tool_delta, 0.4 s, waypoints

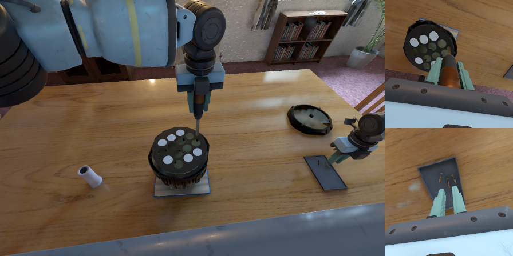R 557 565 325, 1 100 -1, 100 -1 5, 16. L 17 314 354, 0 100 1, 99 0 12, 31. Base. Camera 630, 0 75 66, 100 0 0

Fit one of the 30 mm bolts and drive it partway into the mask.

R500500500 L498499500500500500470 B500500500
